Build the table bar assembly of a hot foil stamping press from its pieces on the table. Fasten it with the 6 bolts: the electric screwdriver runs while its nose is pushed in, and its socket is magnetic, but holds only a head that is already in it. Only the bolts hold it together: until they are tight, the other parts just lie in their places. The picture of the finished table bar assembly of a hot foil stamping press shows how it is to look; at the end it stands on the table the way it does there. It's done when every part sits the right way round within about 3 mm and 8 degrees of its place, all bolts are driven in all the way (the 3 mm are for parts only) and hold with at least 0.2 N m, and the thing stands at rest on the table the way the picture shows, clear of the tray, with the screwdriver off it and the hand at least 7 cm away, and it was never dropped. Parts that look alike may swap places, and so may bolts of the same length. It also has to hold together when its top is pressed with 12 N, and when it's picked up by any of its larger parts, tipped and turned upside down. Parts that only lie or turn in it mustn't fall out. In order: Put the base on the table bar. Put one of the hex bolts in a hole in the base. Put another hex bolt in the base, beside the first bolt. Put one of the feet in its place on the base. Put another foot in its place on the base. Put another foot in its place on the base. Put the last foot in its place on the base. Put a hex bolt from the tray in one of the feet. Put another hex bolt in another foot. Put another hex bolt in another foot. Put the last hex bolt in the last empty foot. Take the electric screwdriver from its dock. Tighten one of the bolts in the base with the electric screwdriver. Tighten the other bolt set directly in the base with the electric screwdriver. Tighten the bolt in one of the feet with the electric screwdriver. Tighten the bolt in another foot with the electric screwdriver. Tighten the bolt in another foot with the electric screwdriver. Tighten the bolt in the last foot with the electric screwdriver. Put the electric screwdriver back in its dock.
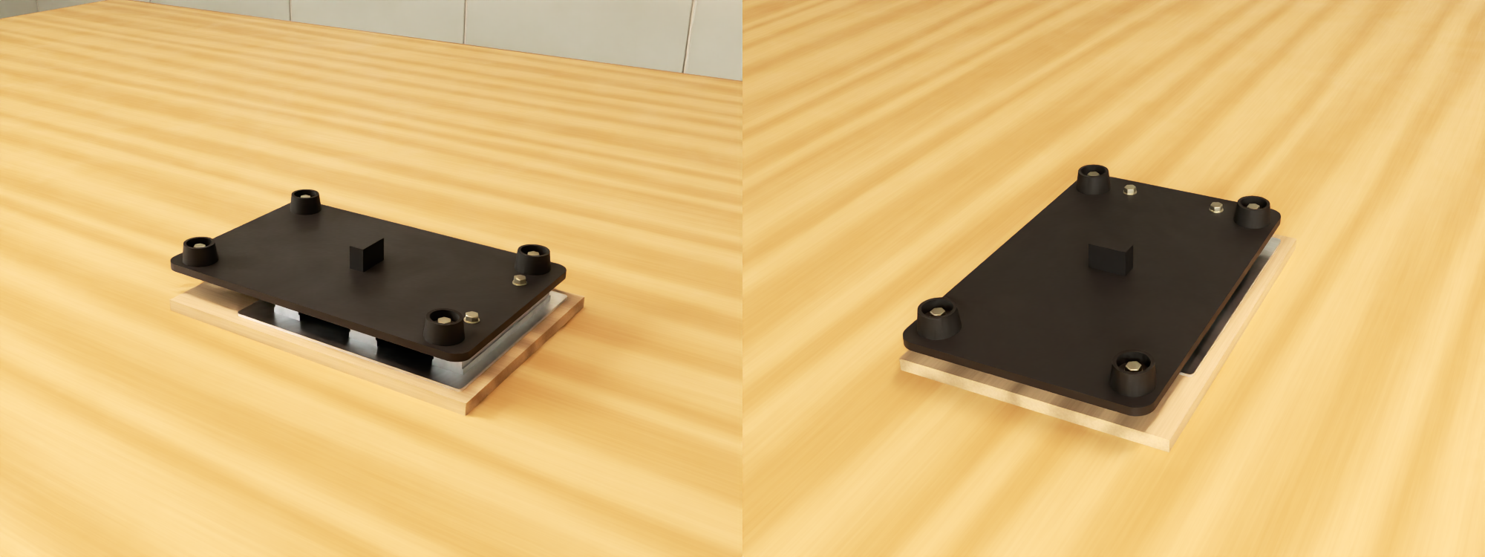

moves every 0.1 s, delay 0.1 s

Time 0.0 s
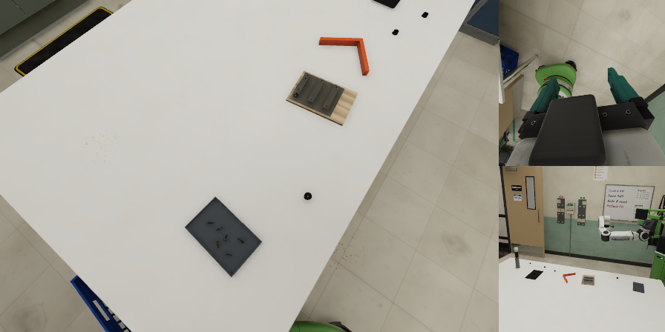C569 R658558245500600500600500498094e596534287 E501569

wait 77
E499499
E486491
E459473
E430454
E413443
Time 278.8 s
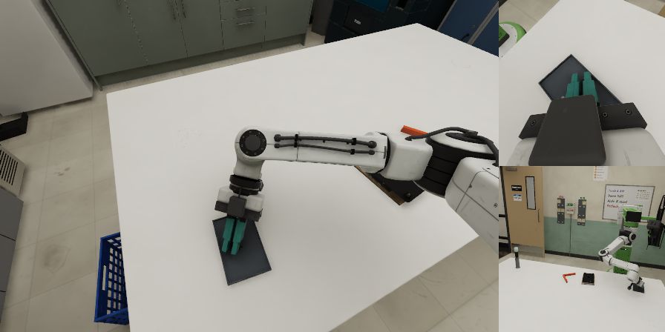C552 R493623287478565427404500529010e586570304 E475552

R500499501501500500500
hold
hold
hold
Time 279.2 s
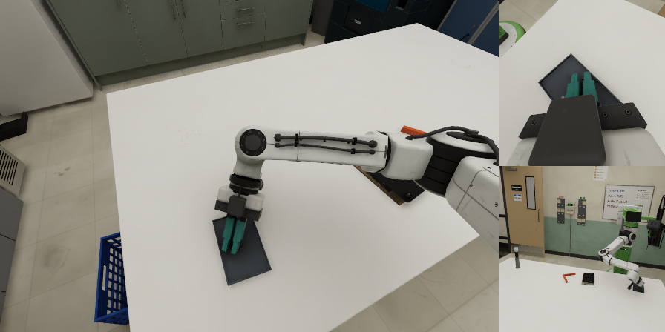C552 R493623287478565428404500529010e586570304 E475552

hold
hold
hold
hold
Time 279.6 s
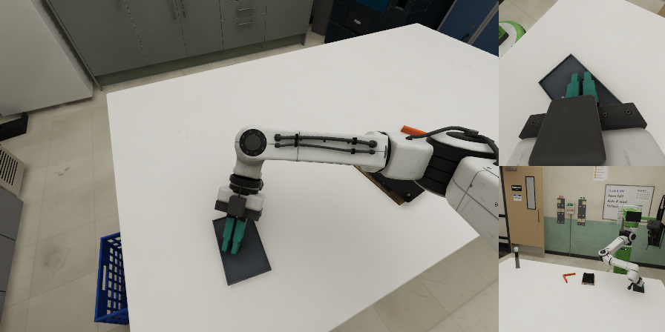C552 R493623287478565428404500529010e586570304 E475552

R500500500500500500496
hold
hold
hold
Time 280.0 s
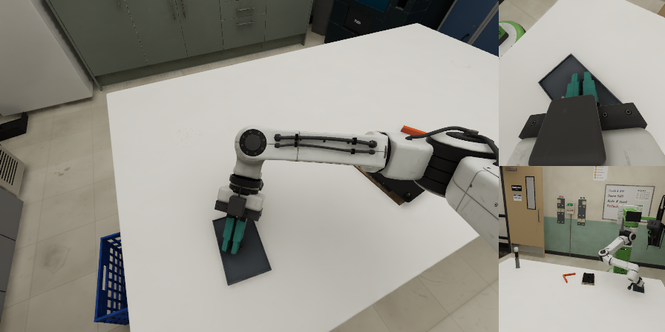C552 R493623287478565428404500529010e586570304 E475552

hold
R500499500500500500497
hold
hold
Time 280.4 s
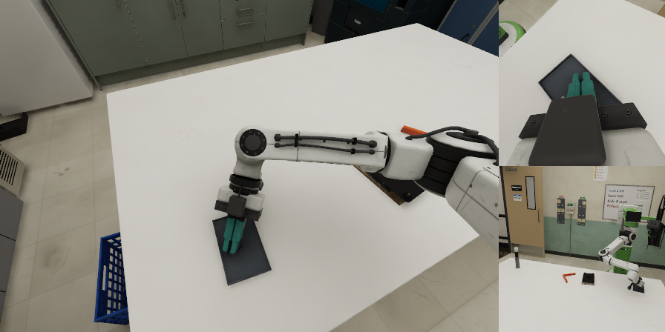C552 R493623287478565427404500529006e586570304 E475552

hold
R503494502501501500500
R508484505503501499500
R520480513506502498500
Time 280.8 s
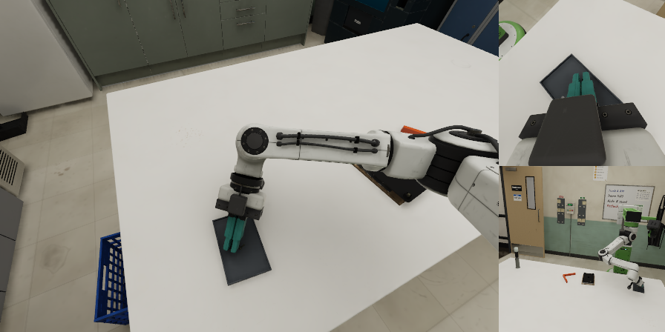C552 R494621288478566428404500530006e587569304 E475552

R534484523511504496500e533475498
R543489530515506495500
R546492531517507493500e541470490
R547495532519507492500
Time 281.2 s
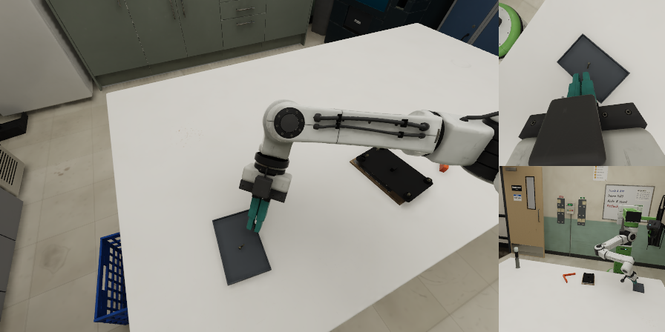C552 R508615298478579443407500536006e600560303 E475552

R548497533521508491500
R548498534522508489500e533472485
R549498536522509488500
R549499536522509487500
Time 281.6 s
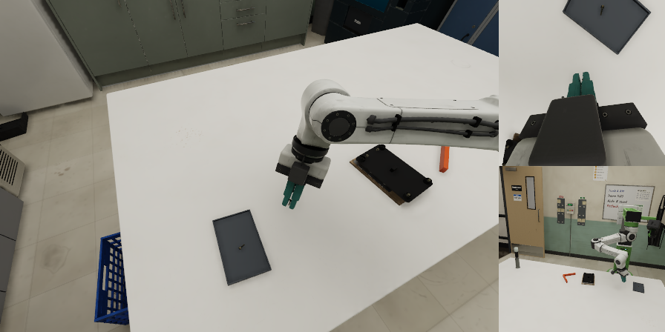C552 R529614312485595472412500547006e615549297 E475552

R550499534522509487500
R550499532521508486500e519481486
R550500532520508486500
R549500533519508486500
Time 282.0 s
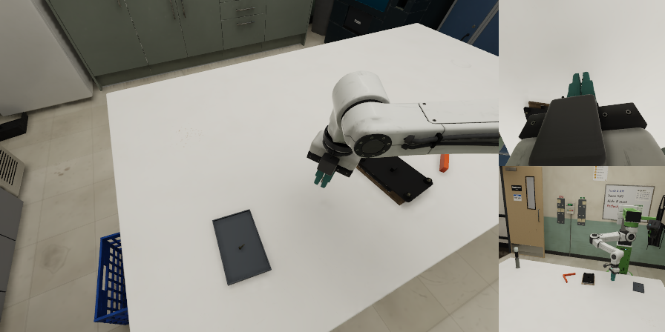C552 R550613326503600504418500558006e625539290 E475552

R549500533517508486500
R548502531515507488500
R546503528512505490500
R537505522509504492500
